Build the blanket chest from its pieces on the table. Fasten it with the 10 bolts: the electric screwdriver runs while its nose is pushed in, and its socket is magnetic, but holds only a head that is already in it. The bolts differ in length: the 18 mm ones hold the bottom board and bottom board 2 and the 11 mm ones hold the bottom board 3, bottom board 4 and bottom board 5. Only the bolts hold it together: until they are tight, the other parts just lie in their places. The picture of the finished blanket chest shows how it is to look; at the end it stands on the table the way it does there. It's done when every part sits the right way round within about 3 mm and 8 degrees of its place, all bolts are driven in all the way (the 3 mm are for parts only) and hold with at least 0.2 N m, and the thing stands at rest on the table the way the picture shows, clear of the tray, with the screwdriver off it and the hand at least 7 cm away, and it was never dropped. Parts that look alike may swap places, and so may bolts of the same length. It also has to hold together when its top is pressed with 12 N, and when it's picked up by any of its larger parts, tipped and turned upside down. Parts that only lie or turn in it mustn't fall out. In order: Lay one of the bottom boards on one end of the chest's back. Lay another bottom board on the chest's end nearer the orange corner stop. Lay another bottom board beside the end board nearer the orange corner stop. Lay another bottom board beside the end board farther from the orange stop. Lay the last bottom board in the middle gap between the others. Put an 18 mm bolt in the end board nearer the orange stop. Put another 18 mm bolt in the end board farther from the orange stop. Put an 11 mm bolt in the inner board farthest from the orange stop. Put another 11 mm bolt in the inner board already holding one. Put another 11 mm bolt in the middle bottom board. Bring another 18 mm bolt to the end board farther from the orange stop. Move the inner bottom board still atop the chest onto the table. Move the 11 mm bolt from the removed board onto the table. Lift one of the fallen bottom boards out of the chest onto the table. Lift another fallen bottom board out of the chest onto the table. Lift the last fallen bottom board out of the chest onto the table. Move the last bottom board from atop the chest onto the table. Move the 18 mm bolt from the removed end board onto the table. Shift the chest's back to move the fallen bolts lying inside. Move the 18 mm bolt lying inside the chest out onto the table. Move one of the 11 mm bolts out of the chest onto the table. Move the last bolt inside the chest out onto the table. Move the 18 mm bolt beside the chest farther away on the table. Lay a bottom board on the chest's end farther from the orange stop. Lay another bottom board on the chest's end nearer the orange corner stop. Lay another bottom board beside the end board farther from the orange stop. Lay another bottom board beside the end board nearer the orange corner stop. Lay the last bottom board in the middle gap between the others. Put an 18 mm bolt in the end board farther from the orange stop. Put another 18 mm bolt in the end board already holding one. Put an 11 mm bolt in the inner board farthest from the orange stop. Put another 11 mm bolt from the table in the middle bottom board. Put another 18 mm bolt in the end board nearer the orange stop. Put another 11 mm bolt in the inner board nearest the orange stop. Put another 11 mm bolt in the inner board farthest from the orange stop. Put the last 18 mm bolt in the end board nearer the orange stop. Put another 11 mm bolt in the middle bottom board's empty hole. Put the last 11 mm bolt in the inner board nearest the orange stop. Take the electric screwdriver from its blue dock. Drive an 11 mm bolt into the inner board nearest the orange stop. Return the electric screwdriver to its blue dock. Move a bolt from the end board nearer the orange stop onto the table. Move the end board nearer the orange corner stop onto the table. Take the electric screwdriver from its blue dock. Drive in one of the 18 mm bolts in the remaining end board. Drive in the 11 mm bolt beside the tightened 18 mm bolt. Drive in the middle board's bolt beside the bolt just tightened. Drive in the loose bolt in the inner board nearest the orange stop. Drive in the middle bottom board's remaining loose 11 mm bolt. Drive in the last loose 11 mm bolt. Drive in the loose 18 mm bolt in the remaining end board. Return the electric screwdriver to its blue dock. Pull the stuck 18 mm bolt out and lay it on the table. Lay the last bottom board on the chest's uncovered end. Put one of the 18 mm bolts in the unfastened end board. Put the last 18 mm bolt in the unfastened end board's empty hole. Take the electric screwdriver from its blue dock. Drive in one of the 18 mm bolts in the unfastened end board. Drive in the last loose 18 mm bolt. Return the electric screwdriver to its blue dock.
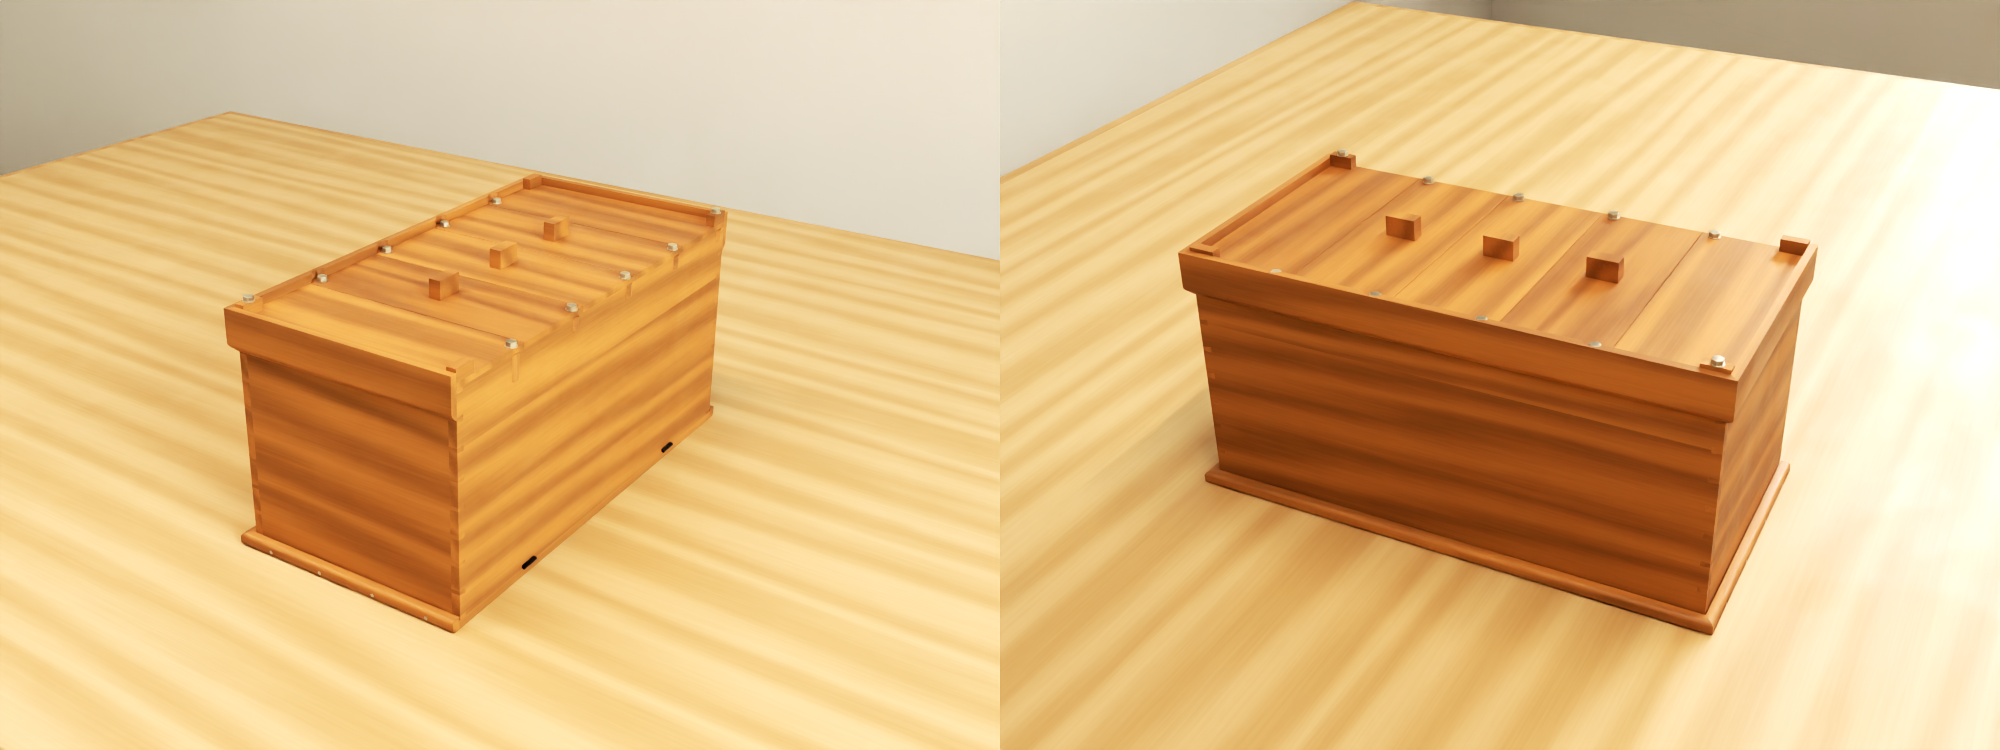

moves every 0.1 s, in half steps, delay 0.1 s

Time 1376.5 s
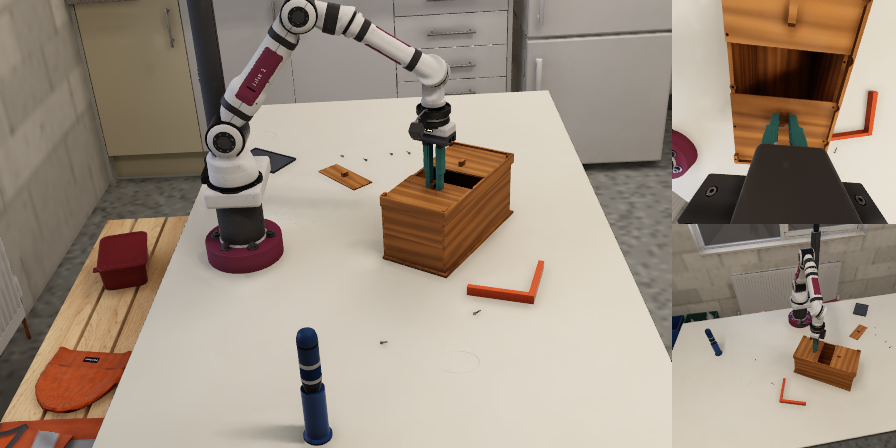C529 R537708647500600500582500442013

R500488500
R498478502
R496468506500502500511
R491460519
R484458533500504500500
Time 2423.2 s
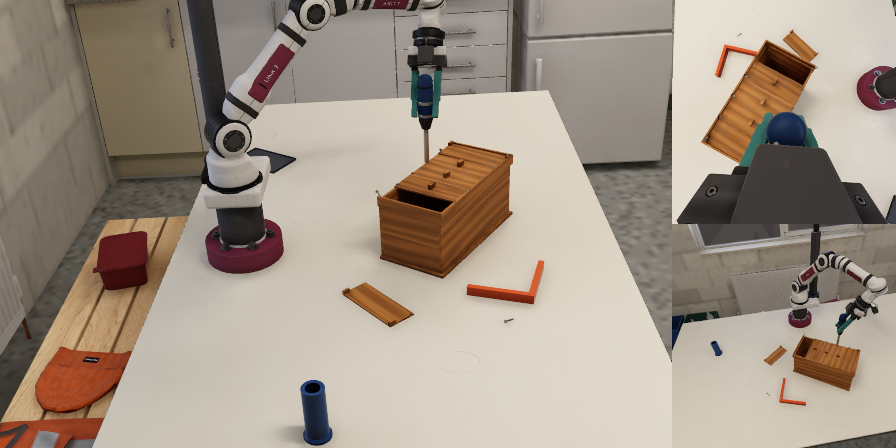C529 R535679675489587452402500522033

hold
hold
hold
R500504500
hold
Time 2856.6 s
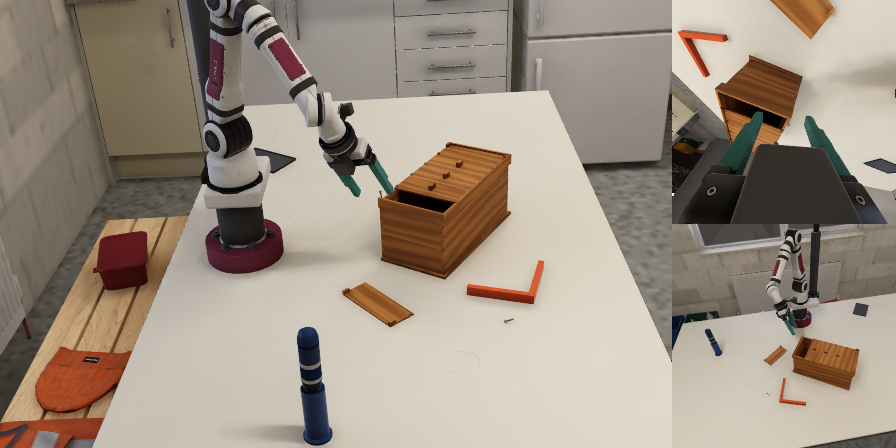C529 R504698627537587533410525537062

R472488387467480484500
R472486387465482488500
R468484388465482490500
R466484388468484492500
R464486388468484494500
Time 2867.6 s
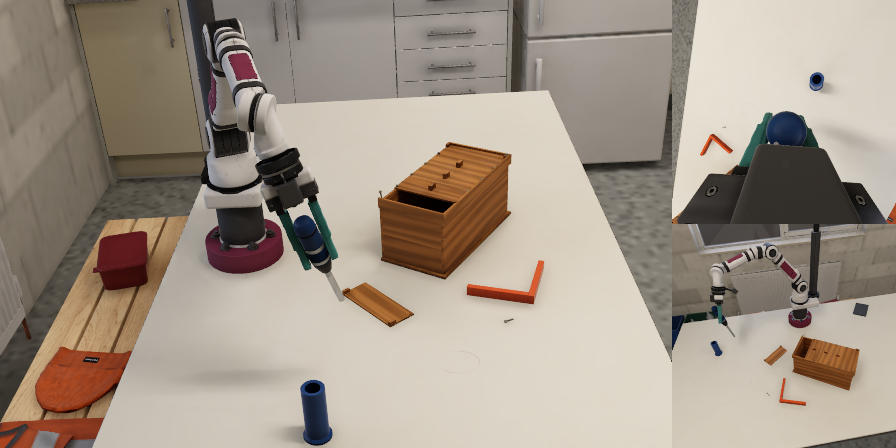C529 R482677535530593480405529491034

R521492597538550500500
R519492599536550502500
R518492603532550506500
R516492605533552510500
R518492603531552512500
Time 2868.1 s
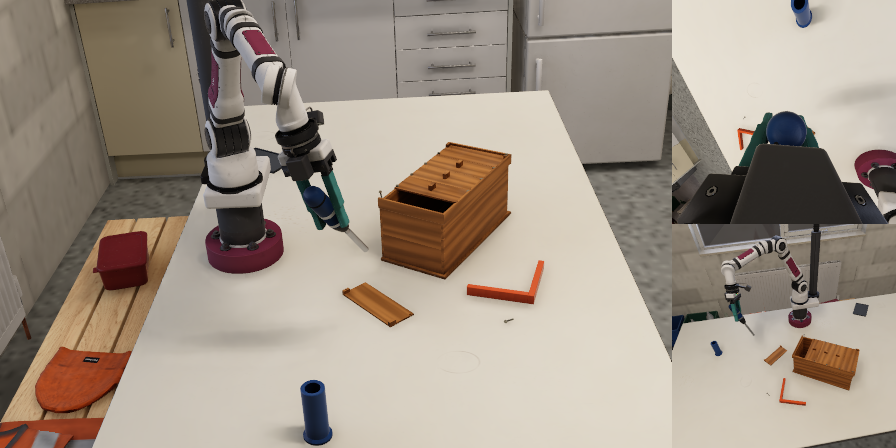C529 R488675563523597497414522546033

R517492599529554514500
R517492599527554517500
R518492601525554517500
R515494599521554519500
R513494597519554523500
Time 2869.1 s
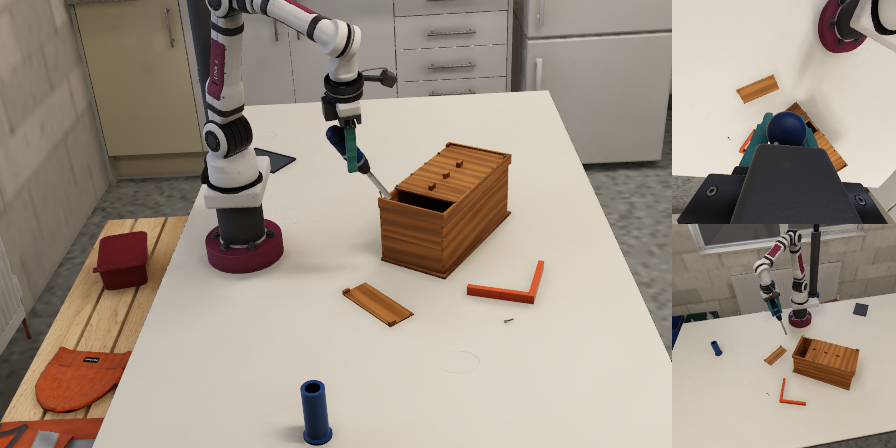C529 R495672611498598518486482597033

R519486589500554528500
R519490591498552530500
R517494589496550528500
R517498583493546526500
R512504569493538522500
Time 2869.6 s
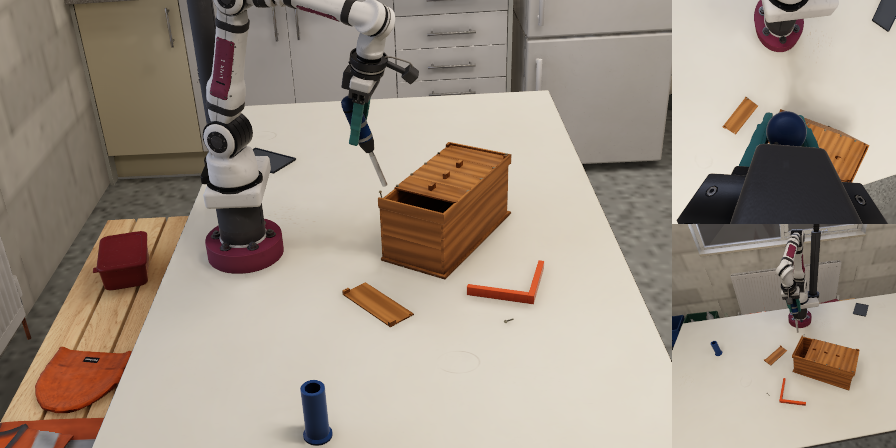C529 R499669634481596520536488592033

R507510552495528516500
R502514534497518510500
R501514518
R500510506
hold
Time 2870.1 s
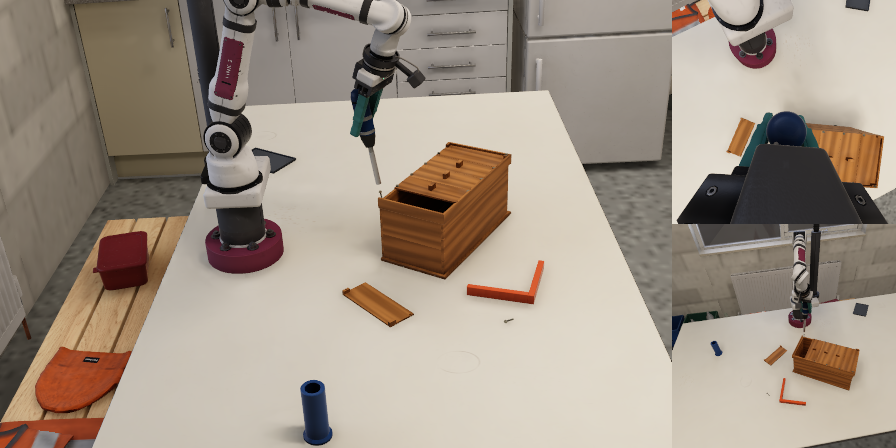C529 R501672646473594520556499583033

hold
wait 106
R500500500
R500504498
R500506498
R502508500
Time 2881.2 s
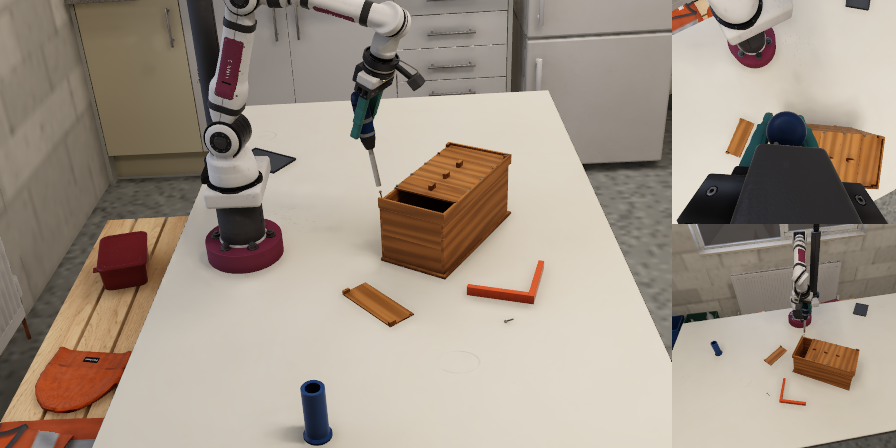C529 R501673646473594521556498583033

R502510500
R502508500
R502504500
R502502500
R500502498
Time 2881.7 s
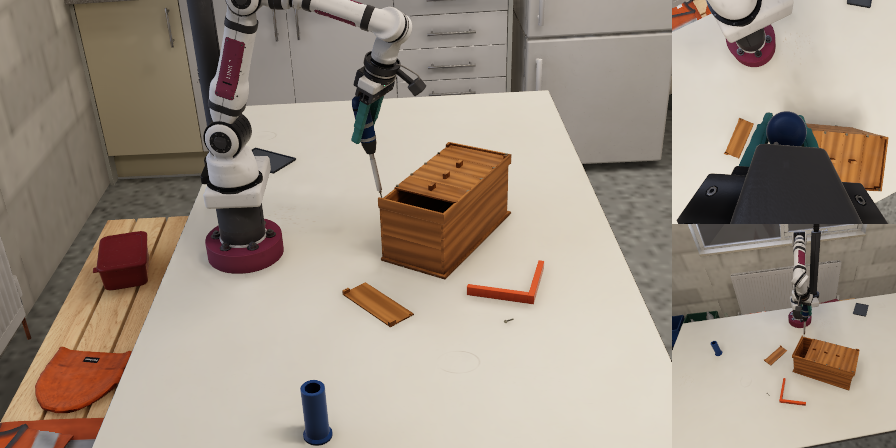C529 R501676646473594521556498583033

R500502500
hold
hold
R498500500
hold
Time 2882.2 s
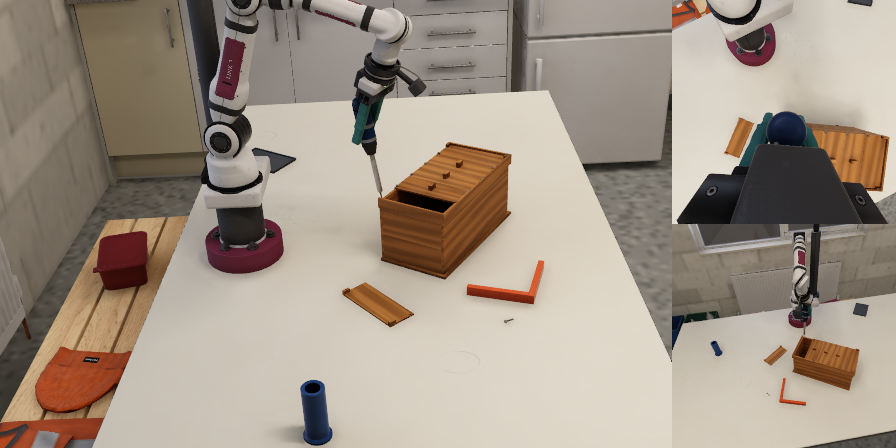C529 R501676646473594520556499583033

hold
hold
hold
hold
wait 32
R500500502500496500500
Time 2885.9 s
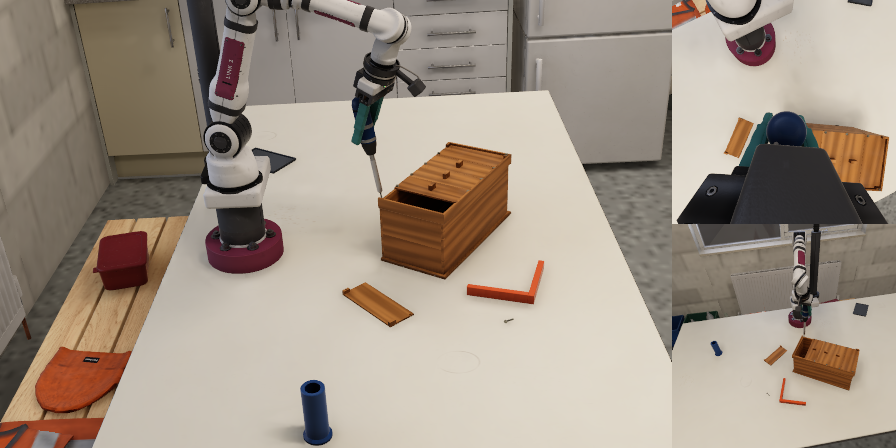C529 R501676646473594520556498583033

R500500500498492502500
R500500500498488502500
R500500498500484502500
R498500498498482502500
R498500498498482500500
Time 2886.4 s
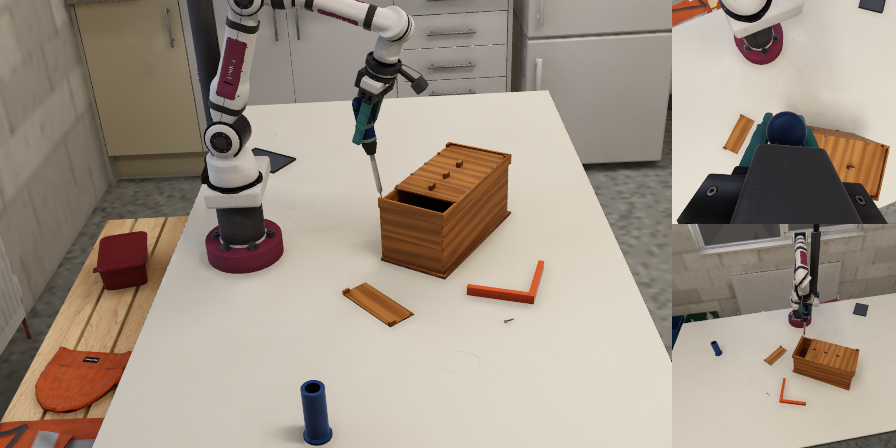C529 R501676645470594516548501588033

R500500498498482500500
R500498498500482502500
R500498498498484502500
R500500498498484500500
R500498498498482500500
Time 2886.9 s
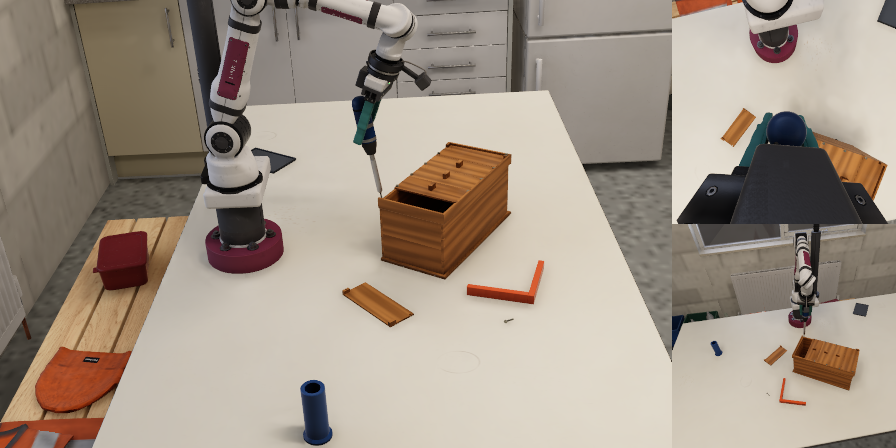C529 R501676645467594508532504595033

R500498498498482502500
R498500498498482502500
R498500498498482500500
R500500498498484502500
R502500498498486502500
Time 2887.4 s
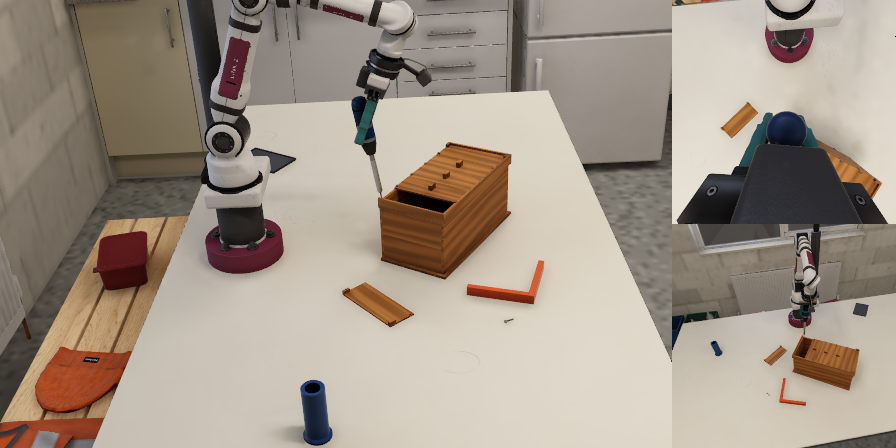C529 R500676644465594500518506598033

R500500498500486502500
R500500498500490500500
R500500500500494500500
hold
hold
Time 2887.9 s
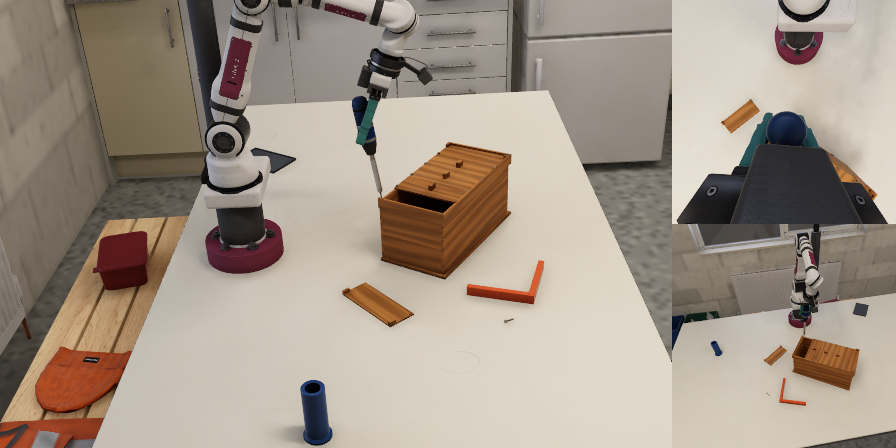C529 R501676644464593496509507599033

hold
hold
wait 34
R500500500502498500500
R500500500500496500500
R500500500500494500500
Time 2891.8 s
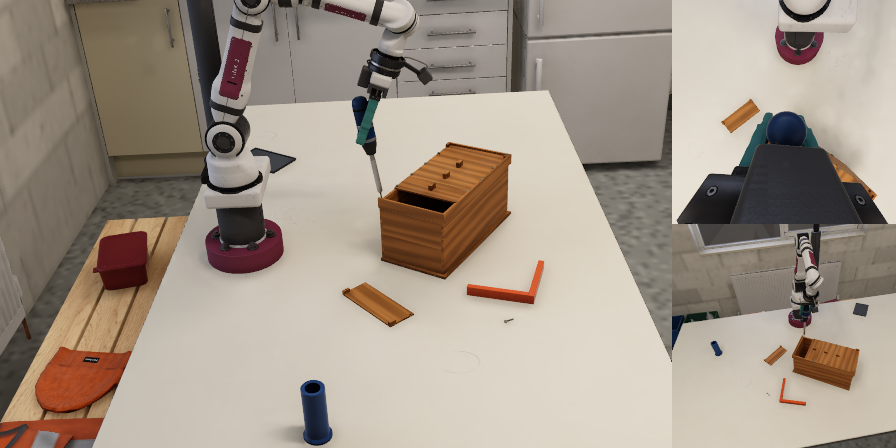C529 R501676644464593496508507599033

R500500498500490500500
R500500498498486502500
R500500498498484502500
R500500498498482502500
R500500498498482502500
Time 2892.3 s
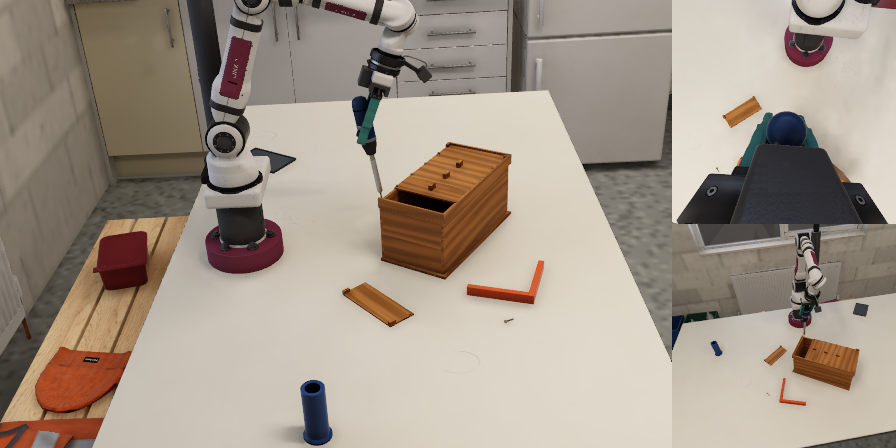C529 R500676644464593491497509600033

R500500498498482502500
R502500498498484502500
R502500498498484502500
R502500498498482502500
R502500498498482500500
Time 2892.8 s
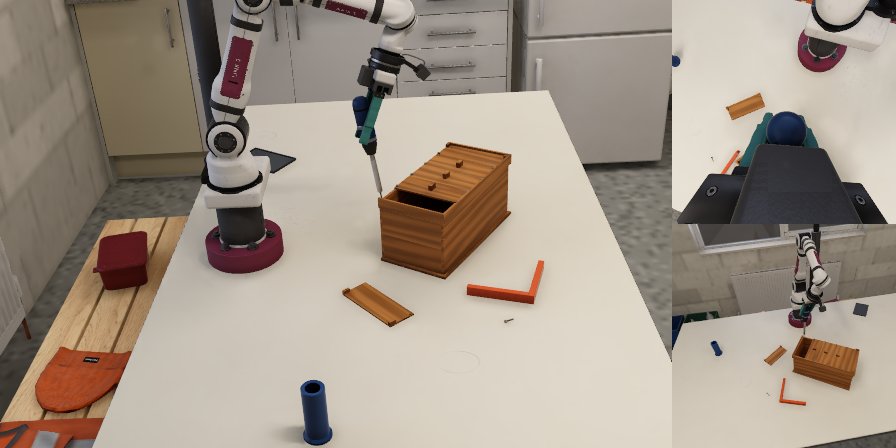C529 R501676643465592482481511598033

R502500498498482500500
R502500496498482500500
R502498498498482500500
R502498498498484500500
R502498498498486500500
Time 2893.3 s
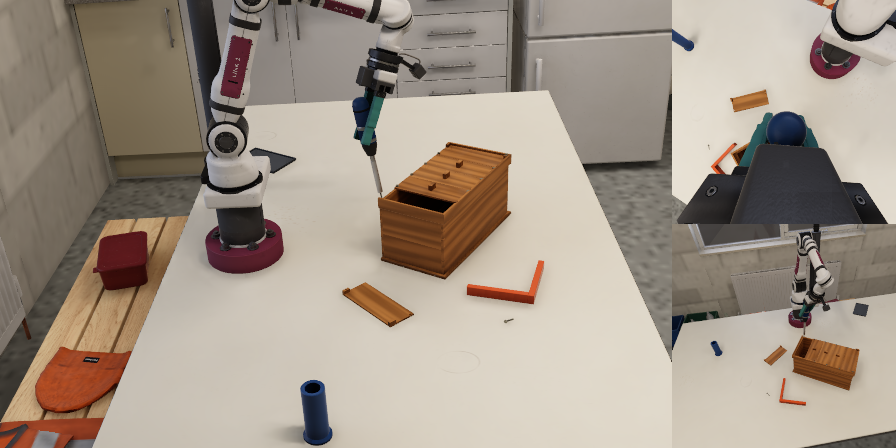C529 R501676643467591474465514593033

R500498500500488500500
R500498500500492500500
R500498500500496500500
hold
hold
hold
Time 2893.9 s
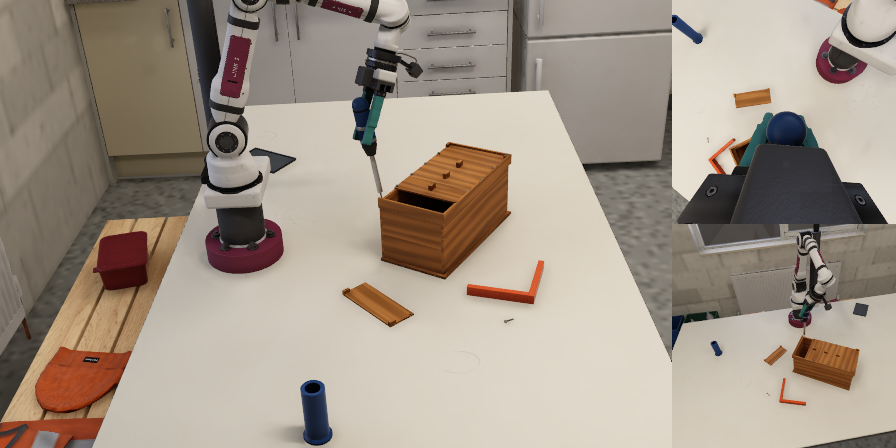C529 R501676642469591471458514590033

hold
hold
hold
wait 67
R500498500500496500500
R500498500500494500500
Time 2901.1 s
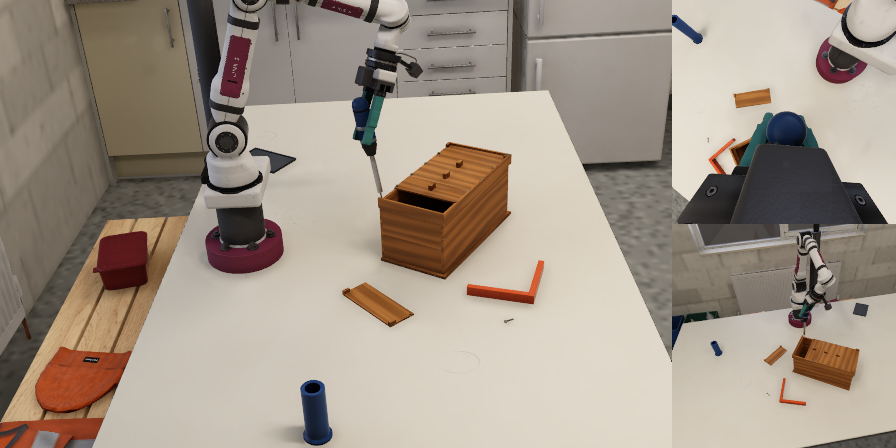C529 R501676642469591471458514590033

R502498500500490502500
R502498500498486502500
R502498500498484502500
R502498498500482502500
R502498498500482502500
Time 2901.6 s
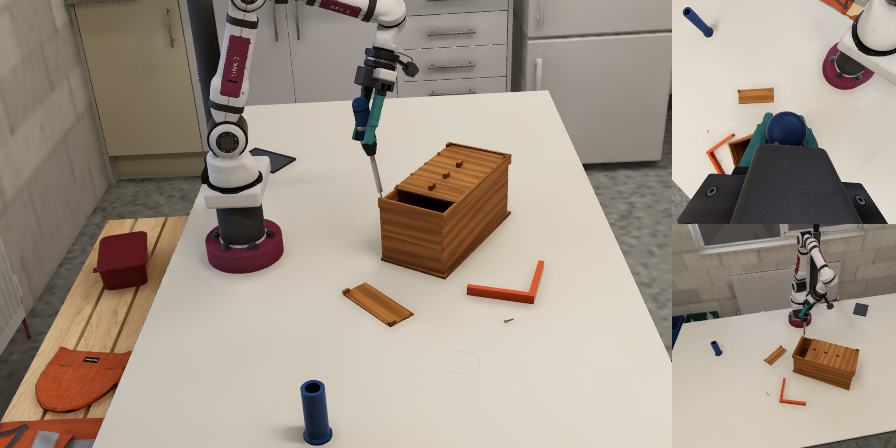C529 R501676642471590466448515584033

R502500500498480502500
R502500500498480502500
R502500500500480502500
R502500500500482500500
R502500500498482500500
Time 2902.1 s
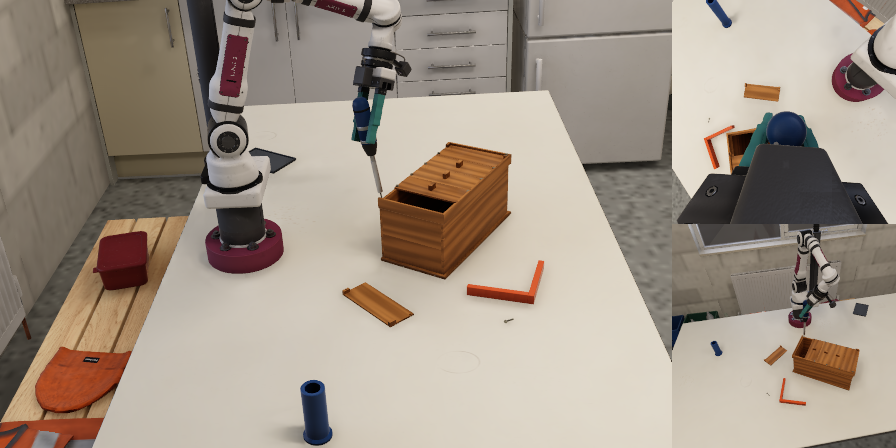C529 R501676642476588459434517573033

R502500500500480502500
R502500500500480502500
R502500500500482502500
R502500498500482502500
R502500500500480502500
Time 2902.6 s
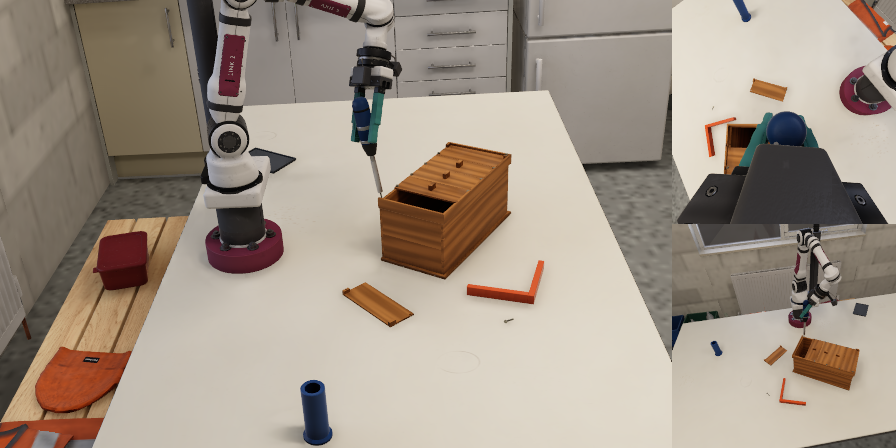C529 R502676641483587453422517560033

R502500500498480502500
R502500500498482502500
R502500500500482502500
R502500500500484502500
R502500500500486502500
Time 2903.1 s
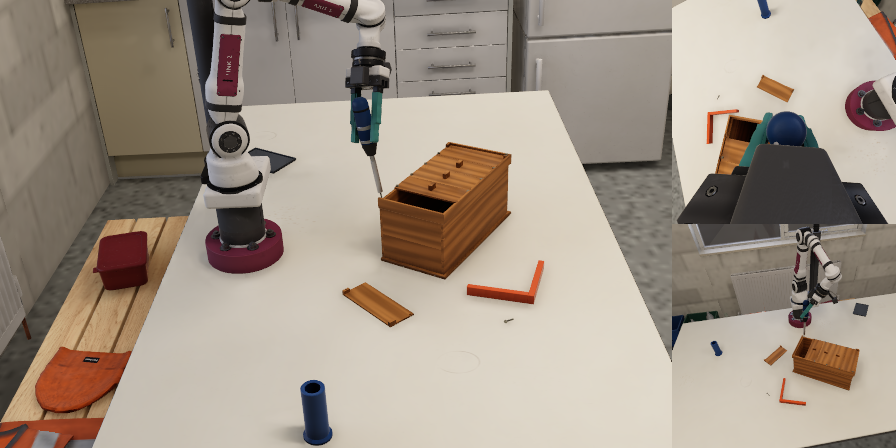C529 R502676641490585448413518546033

R502500500500490502500
hold
R500500500502498500500
hold
hold
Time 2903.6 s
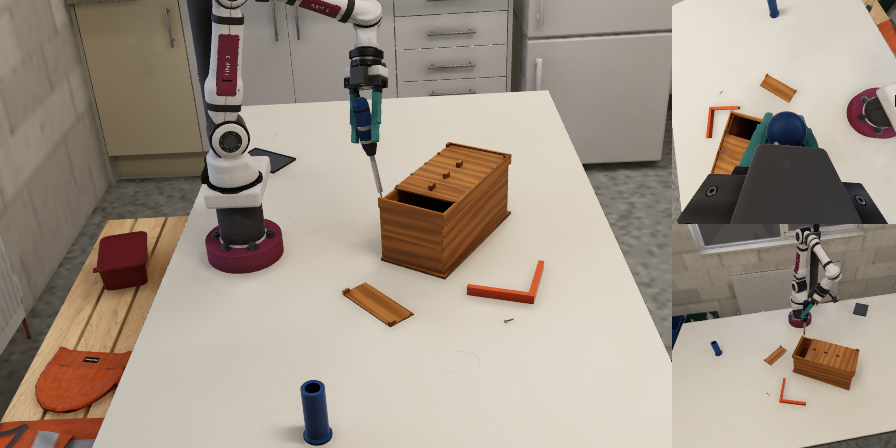C529 R502676641492585447411518541033

R500500502
hold
hold
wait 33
R500500500502496500500
R500500500500492502500
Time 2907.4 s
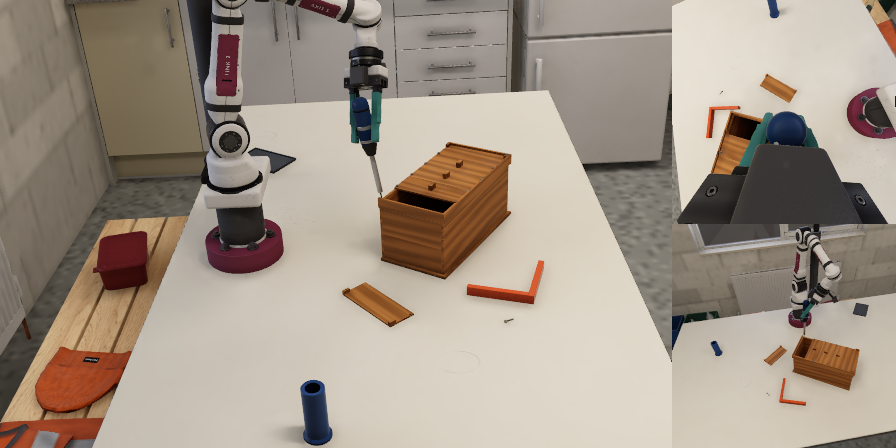C529 R502676641492585447410518541033

R502500502500488502500
R502500500500486502500
R504500500500484502500
R504498500498482502500
R502498502498480502500
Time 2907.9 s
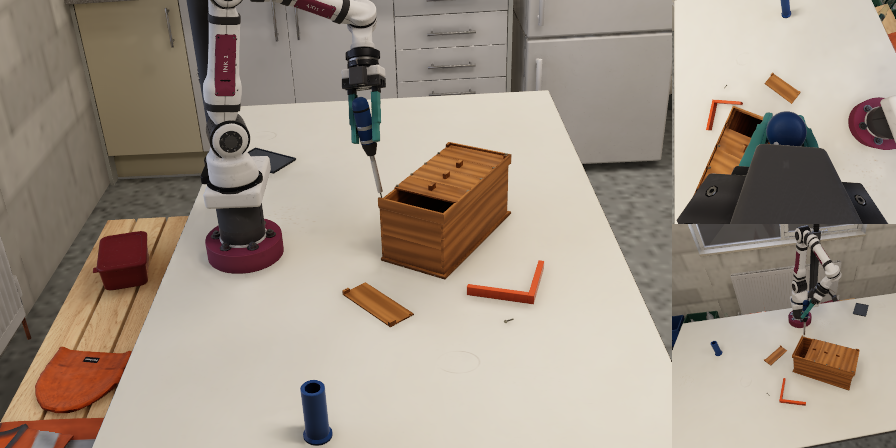C529 R503676640498584445406517530033

R502498500500480502500
R504500500500482502500
R504500500498482502500
R504500502498480502500
R504500502498480502500
